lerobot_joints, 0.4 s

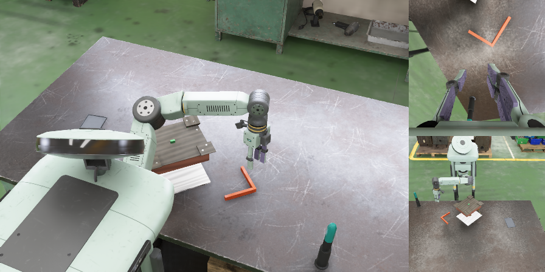R joints -20 116 81 93 60 96 -148, 638 -272 250, -6 -4 -100, 94 -32 -5, 44. Torso joints 615. Base. Camera -470 -560 1448, 67 29 -69, 39 -92 -1
{"j1.pos": -19.8, "j2.pos": 115.7, "j3.pos": 80.7, "j4.pos": 92.7, "j5.pos": 59.8, "j6.pos": 95.9, "j7.pos": -148.2, "grip.pos": 37, "t1.pos": 615.5, "forward.pos": 0.0, "left.pos": 0.0, "turn_left.pos": 0.0}

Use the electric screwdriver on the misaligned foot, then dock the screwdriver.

{"j1.pos": -6.2, "j2.pos": 115.6, "j3.pos": 82.0, "j4.pos": 88.9, "j5.pos": 62.0, "j6.pos": 96.1, "j7.pos": -143.3, "grip.pos": 37, "t1.pos": 616.1, "forward.pos": 0.0, "left.pos": 0.0, "turn_left.pos": 0.0}
